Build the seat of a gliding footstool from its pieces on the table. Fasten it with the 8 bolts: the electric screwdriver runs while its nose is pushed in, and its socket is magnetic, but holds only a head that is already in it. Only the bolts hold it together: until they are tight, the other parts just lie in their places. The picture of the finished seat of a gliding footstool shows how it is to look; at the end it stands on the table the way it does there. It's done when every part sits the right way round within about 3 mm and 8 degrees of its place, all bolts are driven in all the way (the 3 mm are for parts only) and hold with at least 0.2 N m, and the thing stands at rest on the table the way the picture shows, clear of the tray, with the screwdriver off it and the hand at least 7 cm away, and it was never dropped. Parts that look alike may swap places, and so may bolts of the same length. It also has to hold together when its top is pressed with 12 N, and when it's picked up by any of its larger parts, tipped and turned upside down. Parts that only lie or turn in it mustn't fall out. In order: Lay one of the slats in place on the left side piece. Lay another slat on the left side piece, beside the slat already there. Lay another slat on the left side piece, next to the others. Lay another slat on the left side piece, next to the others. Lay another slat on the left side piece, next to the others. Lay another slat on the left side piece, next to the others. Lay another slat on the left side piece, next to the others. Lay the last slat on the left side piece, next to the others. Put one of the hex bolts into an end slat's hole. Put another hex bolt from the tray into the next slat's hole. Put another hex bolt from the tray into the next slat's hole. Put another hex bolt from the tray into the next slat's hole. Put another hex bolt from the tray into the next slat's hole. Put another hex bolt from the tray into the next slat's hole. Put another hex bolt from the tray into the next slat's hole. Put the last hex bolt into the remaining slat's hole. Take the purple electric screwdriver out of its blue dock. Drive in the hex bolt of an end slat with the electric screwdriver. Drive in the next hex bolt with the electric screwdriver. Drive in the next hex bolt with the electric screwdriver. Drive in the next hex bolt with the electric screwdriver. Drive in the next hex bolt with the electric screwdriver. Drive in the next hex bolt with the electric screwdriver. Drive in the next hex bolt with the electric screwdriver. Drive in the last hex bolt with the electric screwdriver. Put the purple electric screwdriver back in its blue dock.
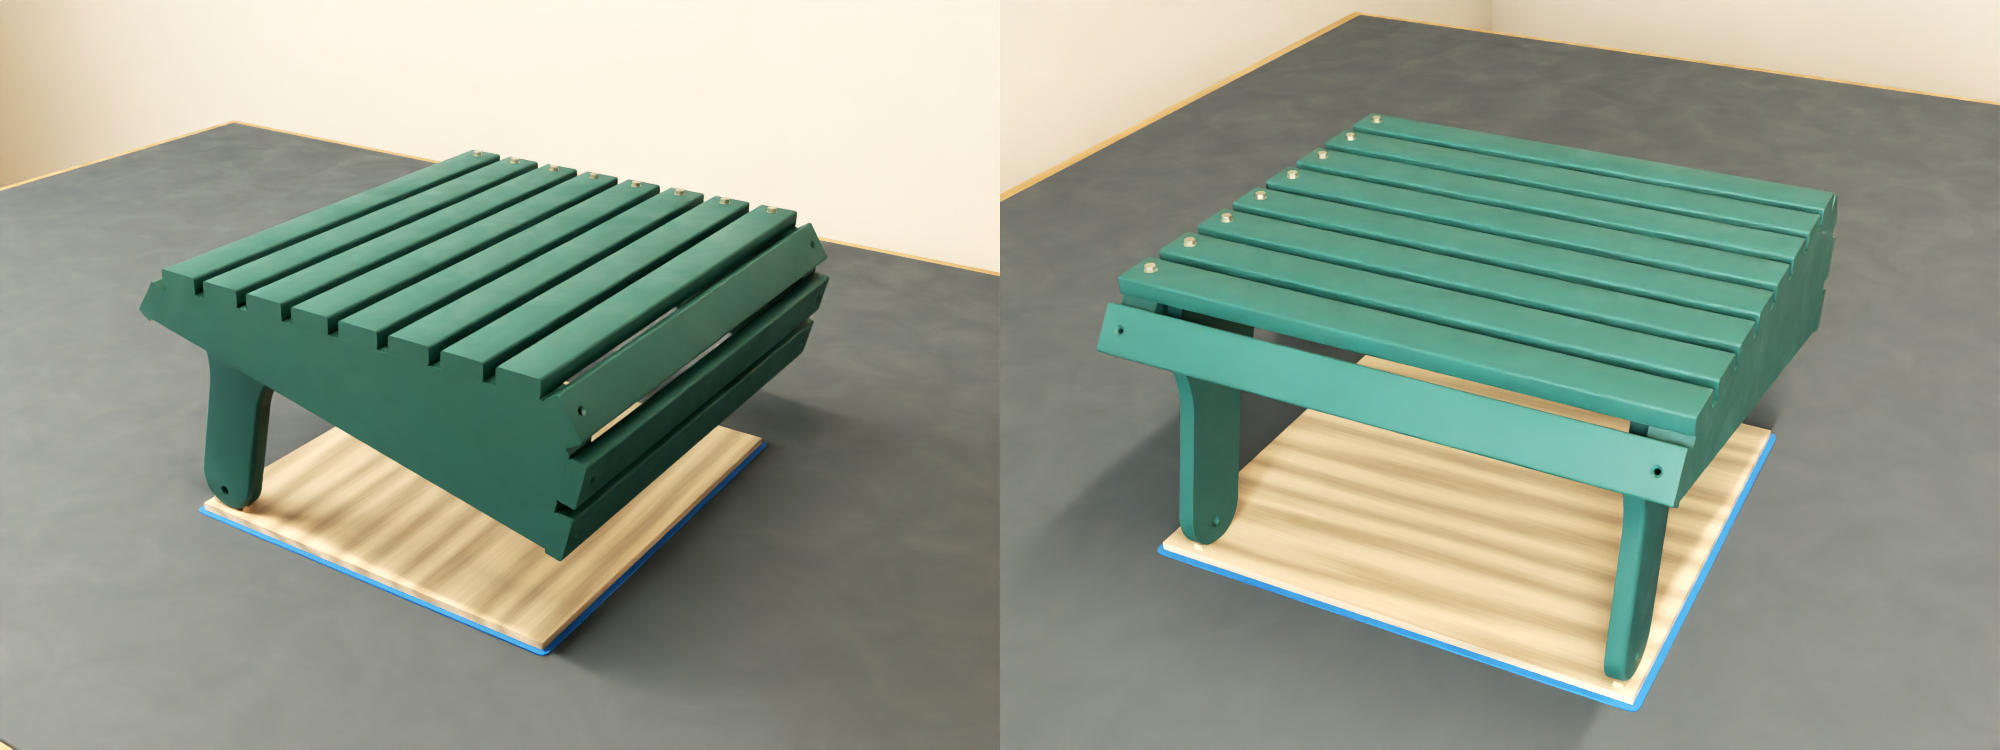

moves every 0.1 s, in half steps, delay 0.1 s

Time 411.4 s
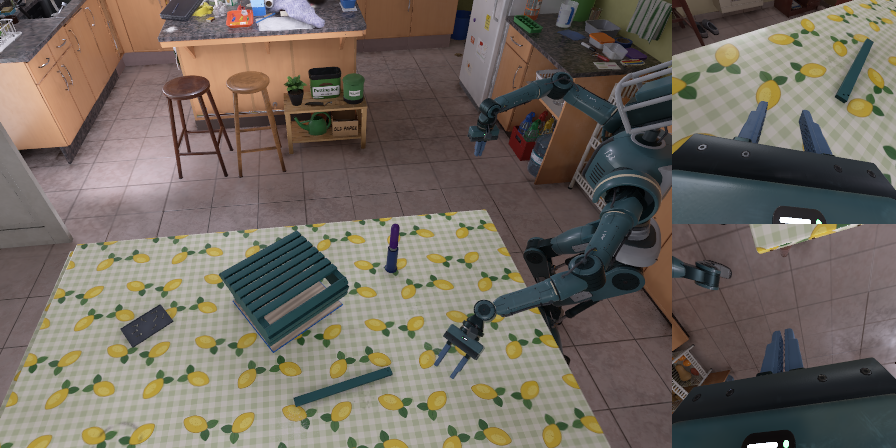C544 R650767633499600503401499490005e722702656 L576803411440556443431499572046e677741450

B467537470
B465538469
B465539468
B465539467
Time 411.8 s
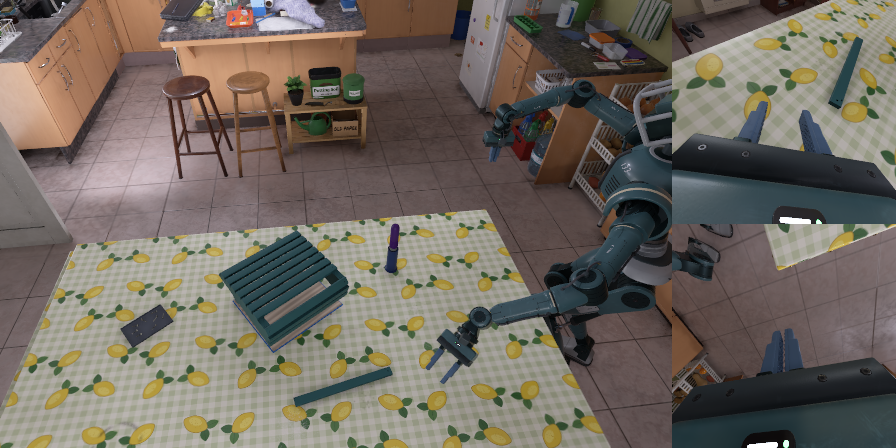C544 R663767622499600503400499499005e736702638 L569803407435556449438499578046e673741438

B464539467
B464539467
B465539468
B466538469
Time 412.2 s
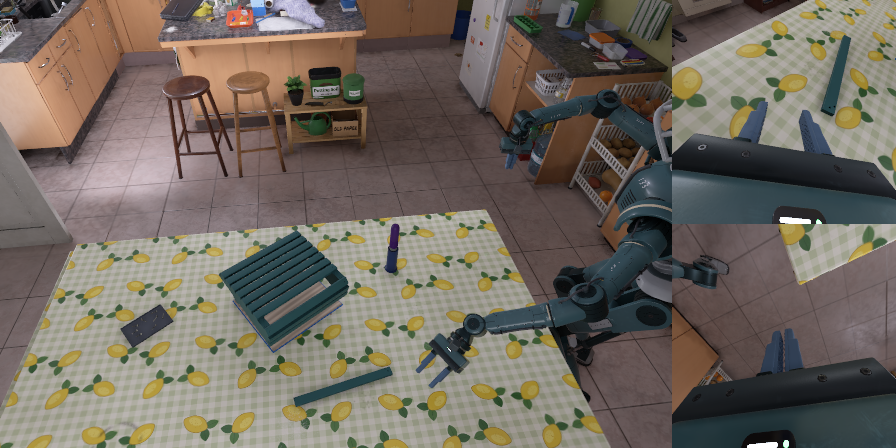C544 R676767609499600503400499509005e751702618 L561803405430556456446499584046e667741425

B467537470
B468535471
B469533472
B471531474
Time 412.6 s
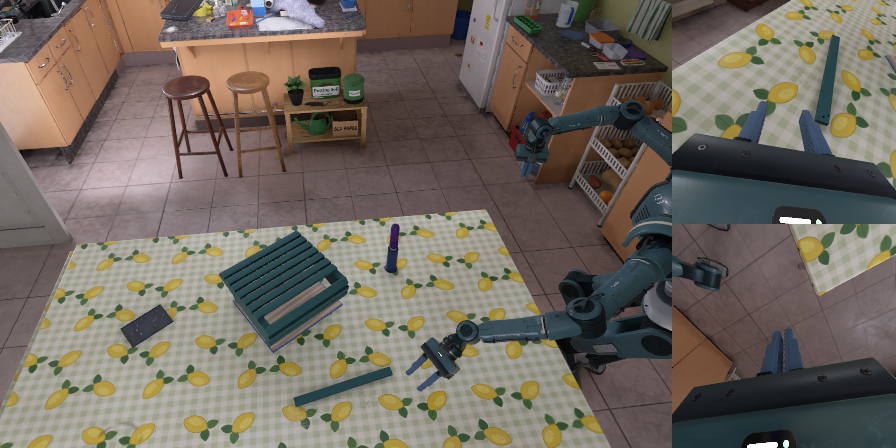C544 R686767595499600503402499518005e762702597 L552803403426556462454499589046e661741413

B474528476
B477526479
B479523481
B481520483
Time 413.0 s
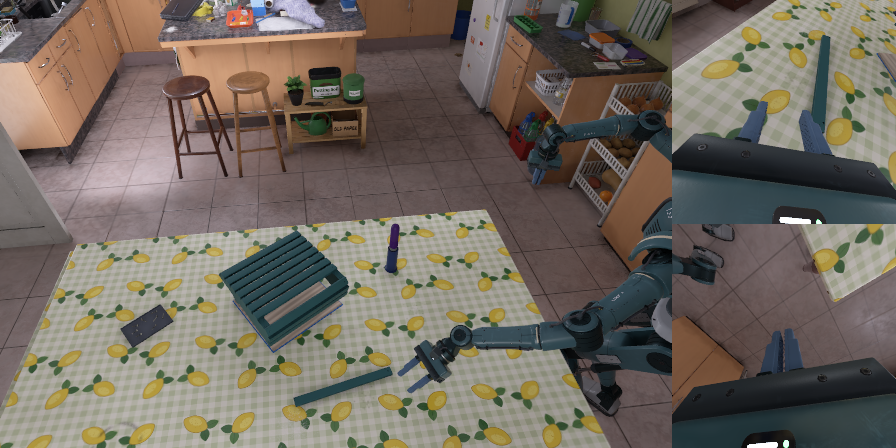C544 R693767584500600503403499526005e769702581 L546803403424556468461499592046e655741404

B484516486
B488513489
B491509492
B495506495
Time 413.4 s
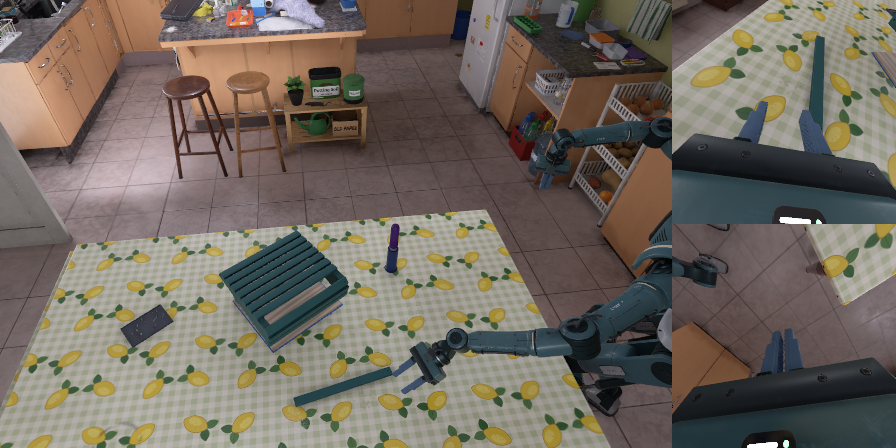C544 R698767577500600503405499530005e773702570 L542803402422556471465499594046e651741399

hold
hold
hold
hold
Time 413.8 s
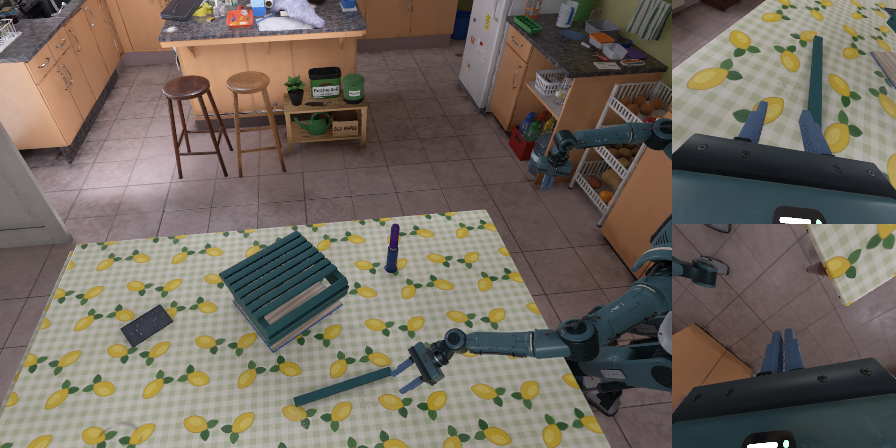C544 R698767576500600503405499531005e773702568 L541803403422556472466499594046e650741398

hold
hold
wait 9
L499500514
L495500532500502500500
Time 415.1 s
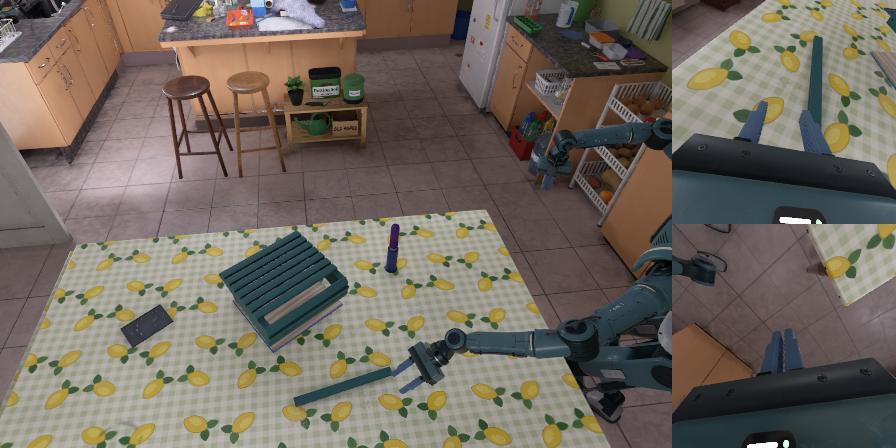C544 R698767576500600503405499531005e773702568 L541803403422556472466499594046e650741398

L490502551500504500500
L486500562500506500500
L486500560
L490498545500502502500
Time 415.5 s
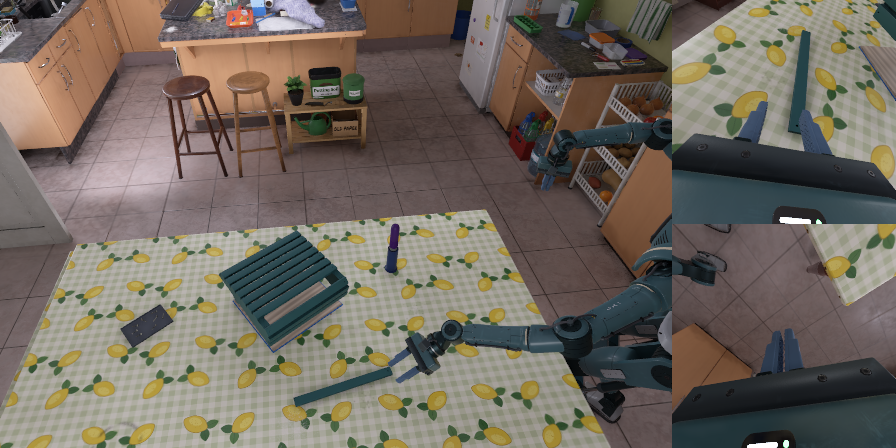C544 R698767576500600503405499531005e773702568 L540803413421556474468499595046e648743403

L497498524500502502500
hold
L500500500
hold
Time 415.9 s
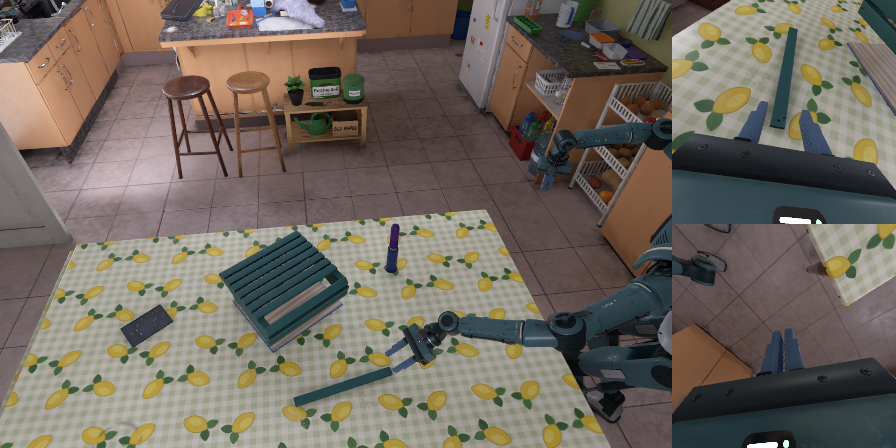C544 R698767576500600503405499531005e773702568 L538803419420555475470499595046e647745407

hold
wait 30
L498500489500500500503
L497500470500498500500
L495500450500496500497
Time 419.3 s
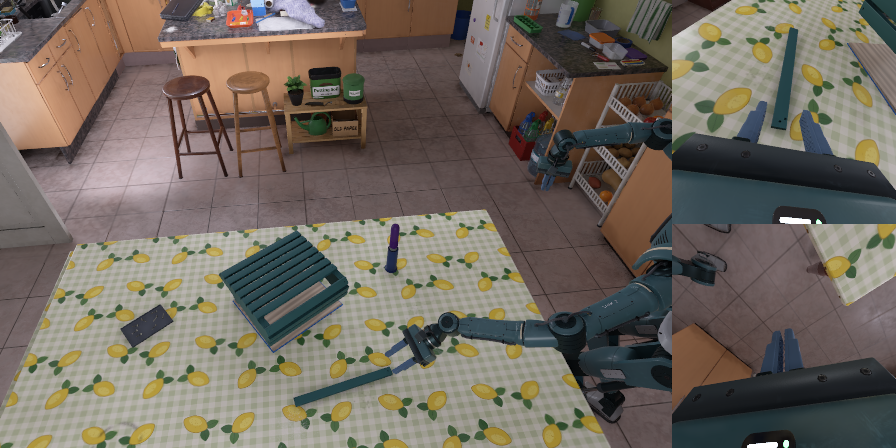C544 R698767576500600503405499531005e773702568 L538803417420555475470499595049e647745407

L494504435500494500500
L494506435
L496504448500496500500
L497502469
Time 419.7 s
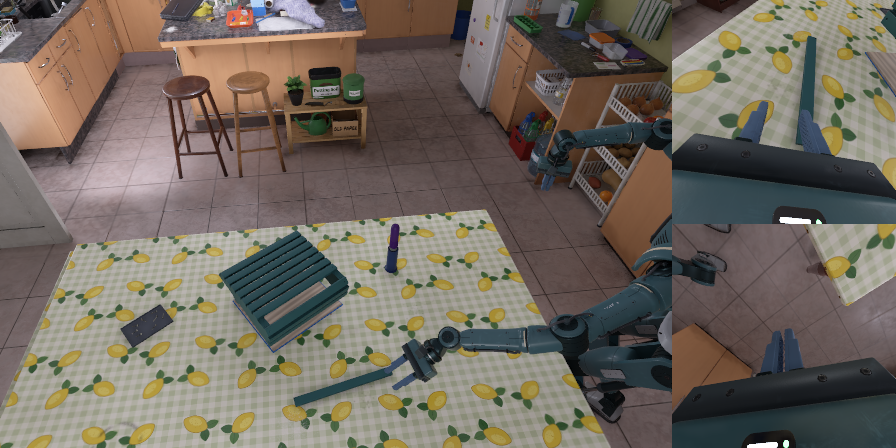C544 R698767576500600503405499531005e773702568 L537804404421555473466499594044e648745405

L499502487
hold
hold
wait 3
B502499497
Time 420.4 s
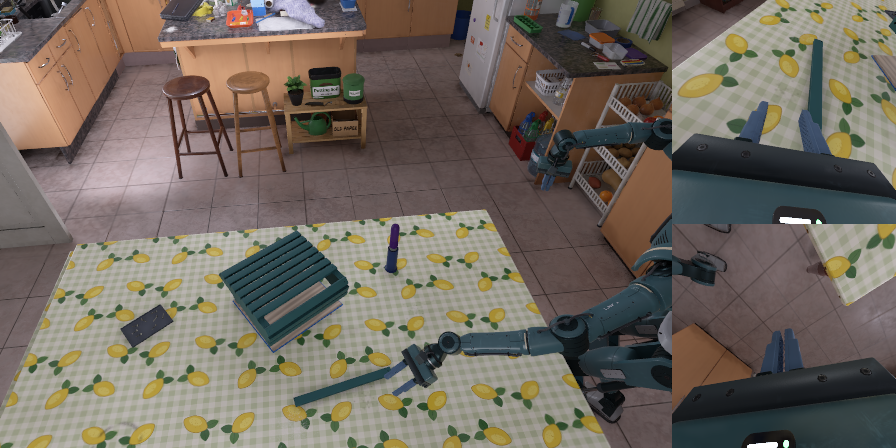C544 R698767576500600503405499531005e773702568 L536804401422555472465499594044e648745405

B508496488
B513493481
B511493483
hold
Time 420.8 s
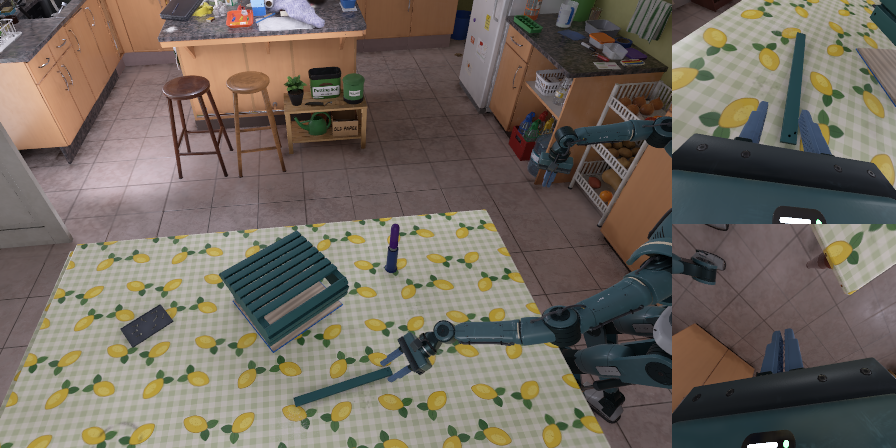C544 R702767583500600503406499534005e776702572 L534804415421555475469499595044e646745412

hold
hold
hold
hold
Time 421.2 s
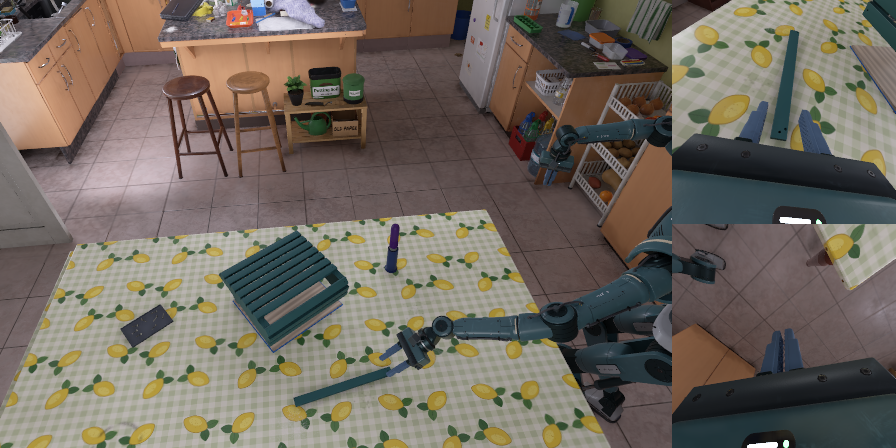C544 R703767584500600503406499535005e778702573 L534804416420555475470499595044e645745415

hold
hold
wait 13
L500508500
L498524500
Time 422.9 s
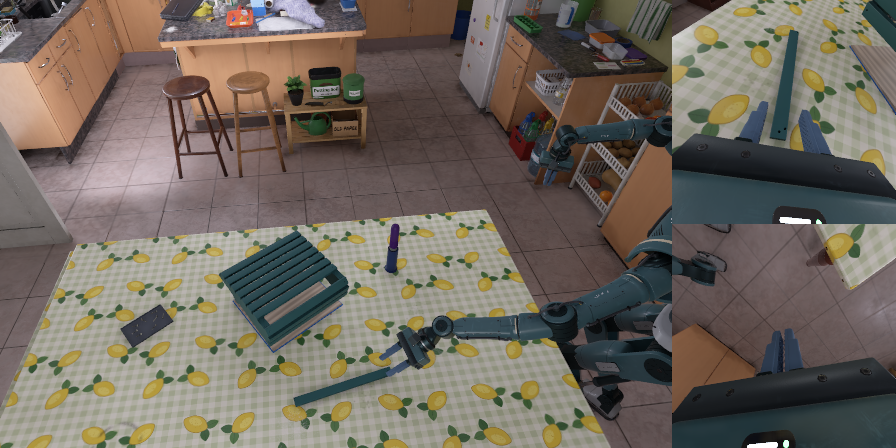C544 R703767584500600503406499535005e778702573 L534804417420555475470499595044e645745415

L496534501
L496534501
L498528500
L498526500
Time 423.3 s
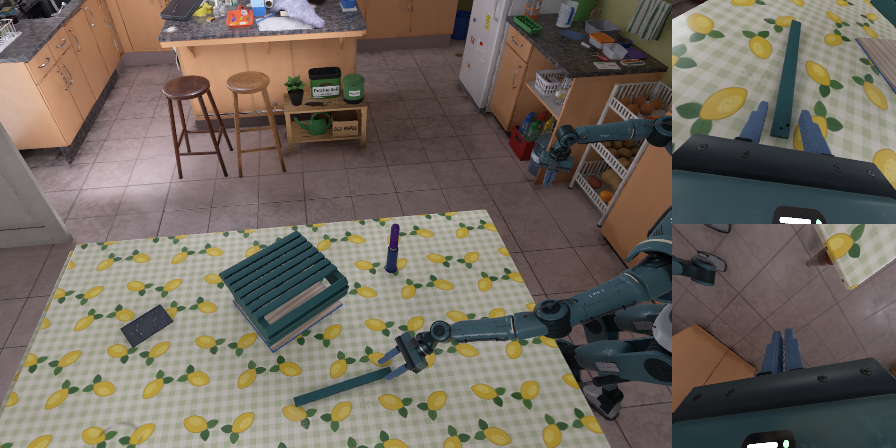C544 R703767584500600503406499535005e778702573 L533811416420555475470499595044e645750420

L500520502
L500510502
hold
hold
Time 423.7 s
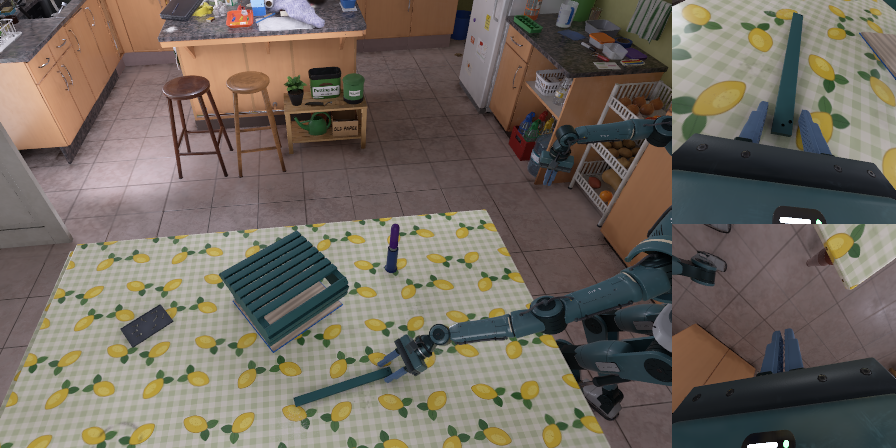C544 R703767584500600503406499535005e778702573 L533814416420555475470499595044e645753426

L500500500500500500460
L500500500500500500460
L500500500500500500461
hold
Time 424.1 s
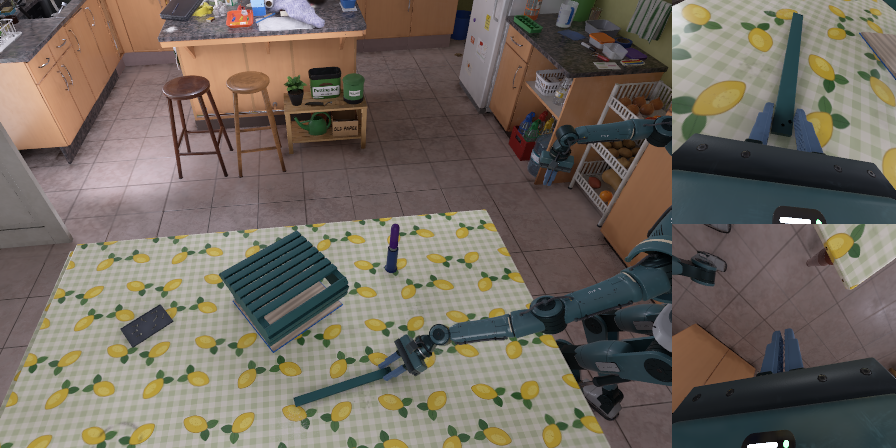C544 R703767584500600503406499535005e778702573 L533814417420555475470499595026e645754426

hold
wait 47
R499498496500500502539 L500494500
R495490485503500505500 L500476500
R493482470506500510500 L505458503502500499500
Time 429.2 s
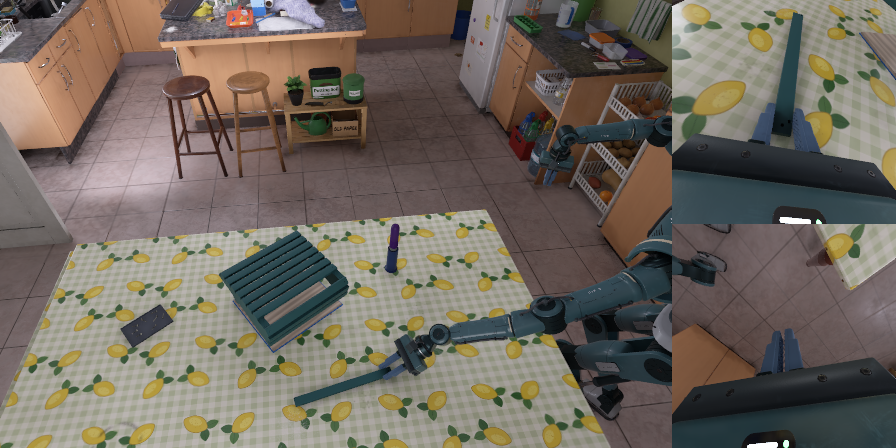C544 R703767583499600503406499535005e778702573 L533814417421556475470499595026e645753425

R488472452507502516500 L521446517510500494500
R485464439508502518500 L539442534517502490500
R483458430508502520500 L557440546524504485500
R480456428509502523500 L570440553527504482500
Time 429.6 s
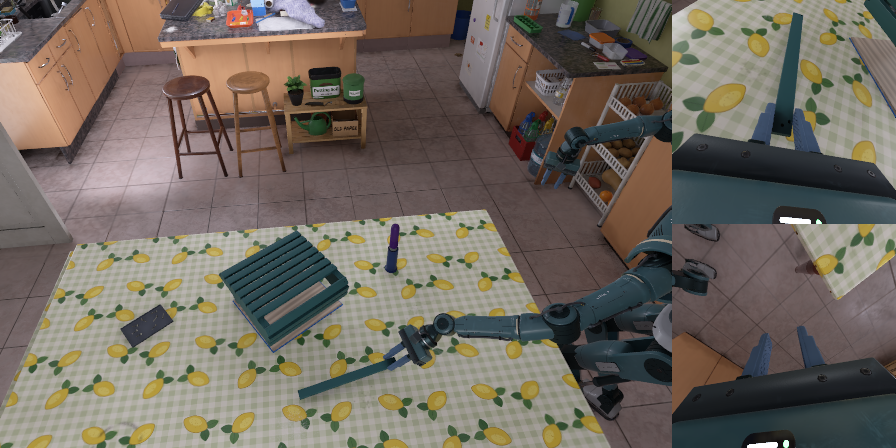C544 R700761574489599508407487535042e782696572 L537803421423561479470494595026e646742410

R479458431509502523500 L573438556527506480500
R478460433509502523500 L569436557528508478500
R476458433509500523500e503458476 L569434559526508477500
R479454431507500522500 L568432561526510475500
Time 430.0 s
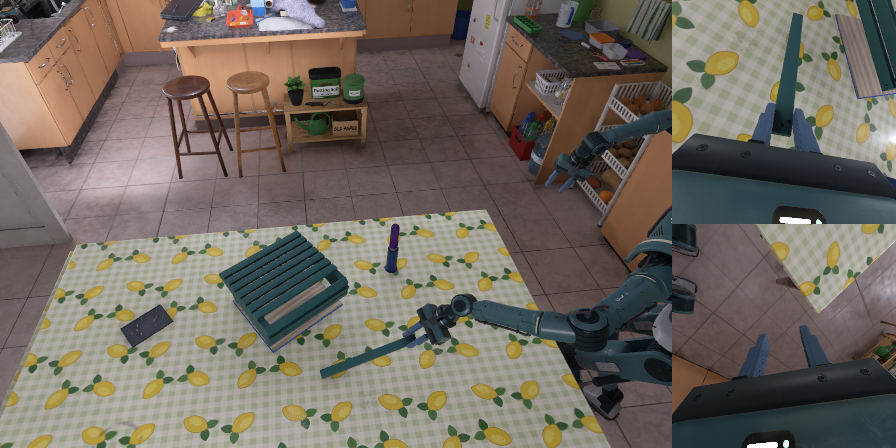C544 R696752558473595516412469535044e784688569 L553790432433575496472480594026e651727397

R483452432507502522500 L570430559526512475500
R485452433509502523500 L573430558529512474500
R483452432509502523500 L574436560529514472500
R481452432509500525500 L576440563529516472500e514494485
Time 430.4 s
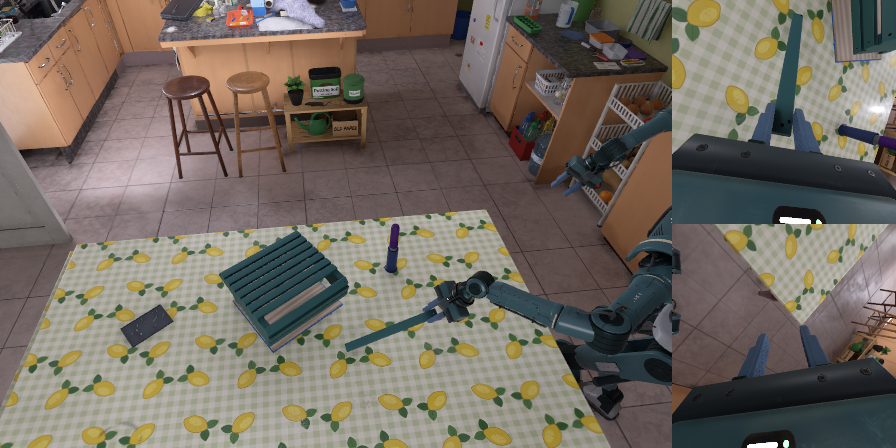C544 R692741543457588522419452533044e784679563 L569775445450585516473467591026e656719391

R479452431509500525500e492460455 L575444567530518470500
R478454433507502522500 L578446569530520468500
R477456437508502520500 L586450573532522466500
R478468446506500518500 L596458575535524465500
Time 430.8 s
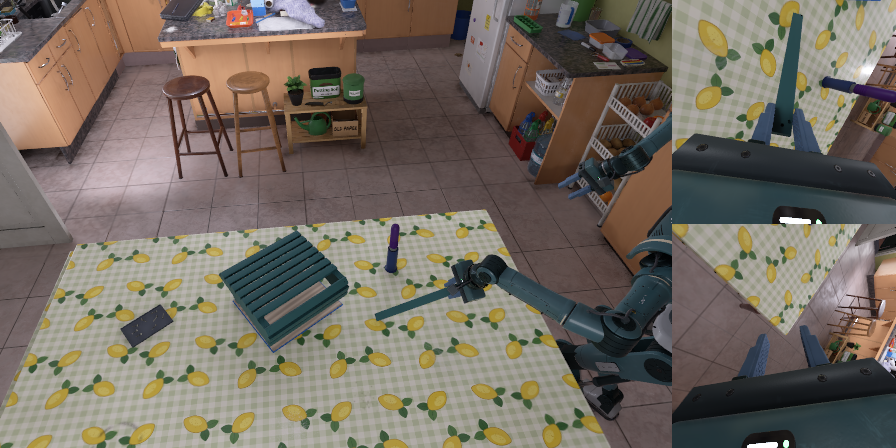C544 R688731528443577528429436530044e783670553 L586763458474588540476454585026e658717388

R476486464504500511500 L600466574537526463500
R475506484503500507500 L600476572537528463500
R478518499 L596480573538528461500
R485518505500500500500 L592478573538528461500
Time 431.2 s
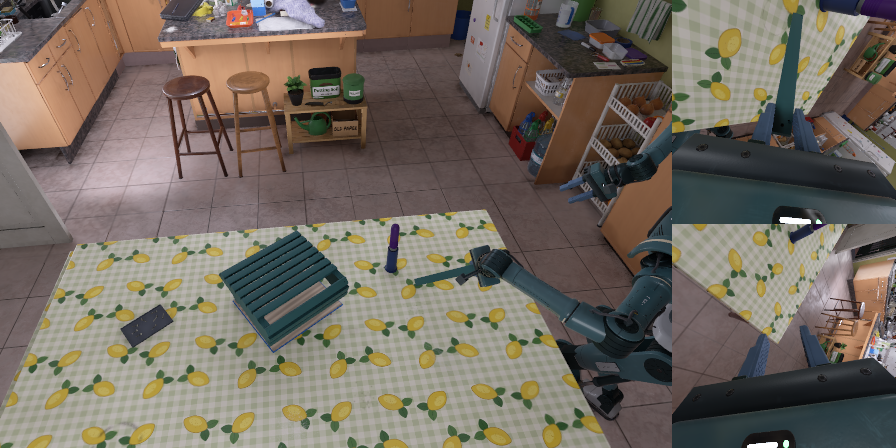C544 R683727520436570531436429528044e778667546 L607756474507577563477439576026e659718388

R493510503 L593476571538530461500
L591472568540528462500
R500500500 L591470568540526460500
L593470569540524460500
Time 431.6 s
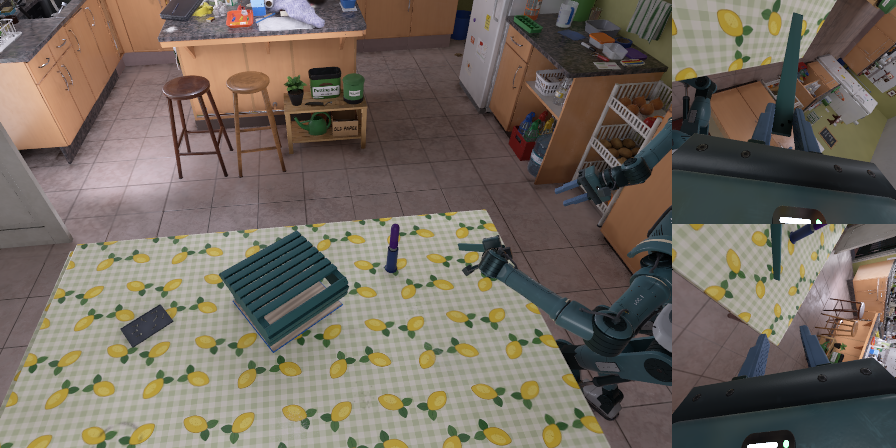C544 R680730520436570531436429528044e776669546 L628751489542550576472427563026e656721391

L594470565538524460500
L593468560538522460500
L591468560538520460500
L589470559538518460500
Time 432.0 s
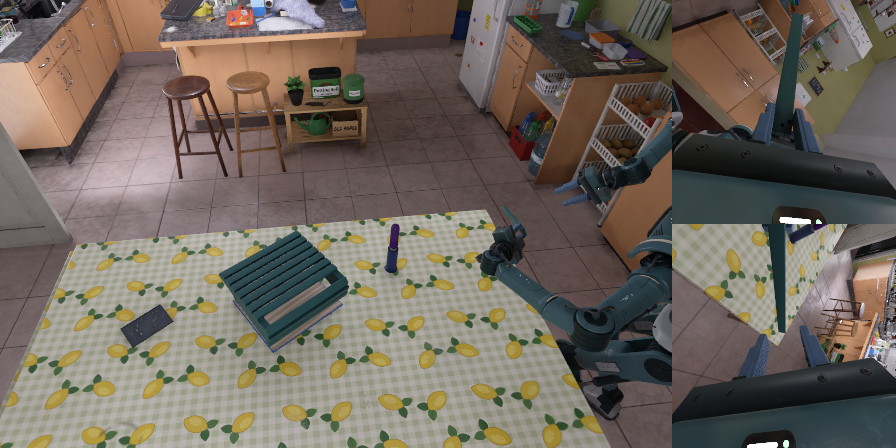C544 R680730520436570531436429528044e776669546 L649744503565510575459422546026e651727398

L587472557536516459500e475544556
L579476551531512462500
L555484537523508470500
L532492520515506481500
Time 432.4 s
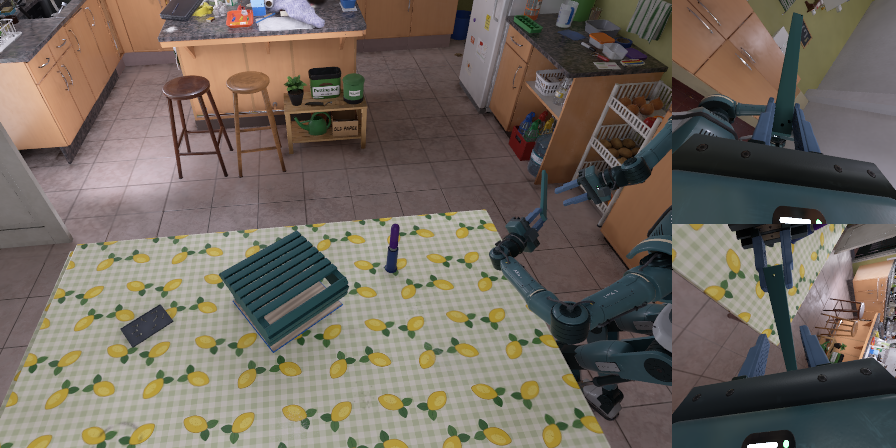C544 R680730520436570531436429528044e776668546 L667738516571470564440426532026e646736409

L515496507
L504498501502500499500
hold
hold
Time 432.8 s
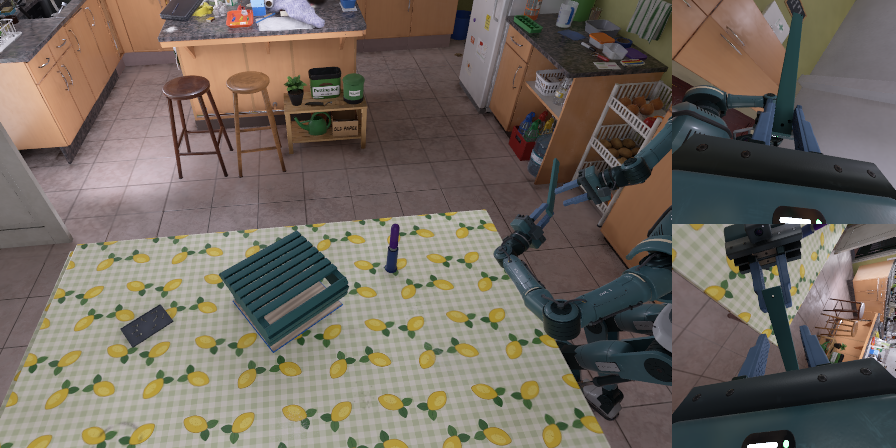C544 R680730520436570531436429528044e776668546 L672738518569460560435430528026e645740413

hold
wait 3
B502498502
B505494506
L500500502 B509490510
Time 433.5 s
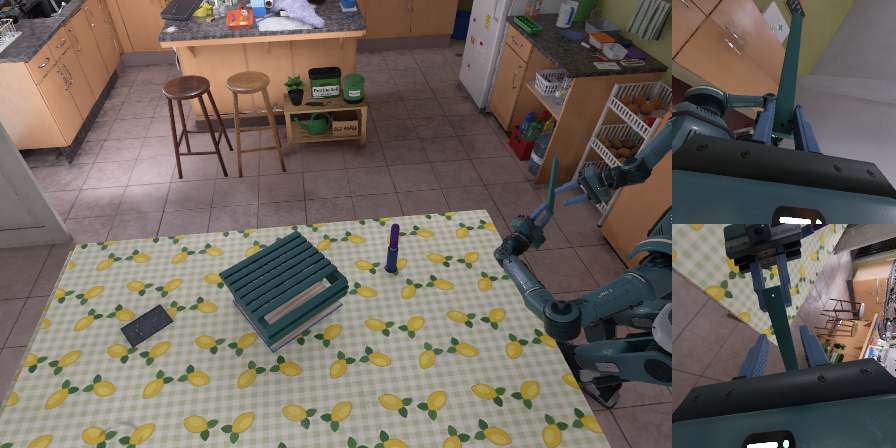C544 R680730520436570531436429528044e776668547 L671738518569460561435430528026e645740413

B512487513
B514484515
B517481518
B520478522
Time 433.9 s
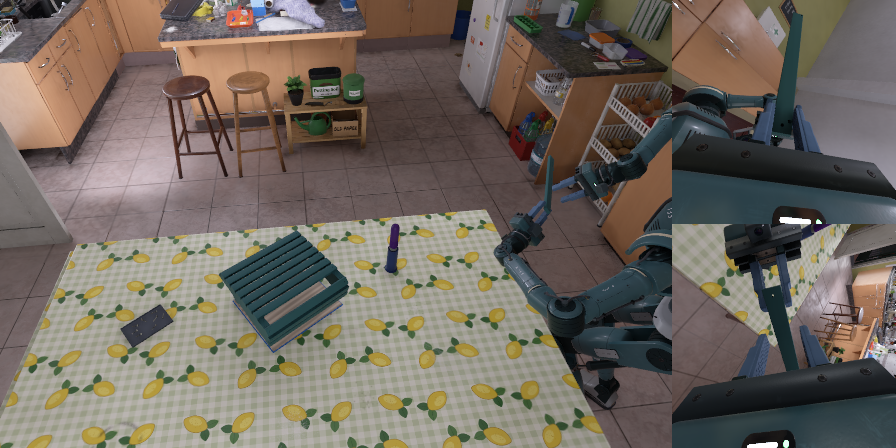C544 R680730525435570528435429525044e774668554 L671738522566460564433430525026e649740416

B522476525
B524473527
B527471529
B529469531
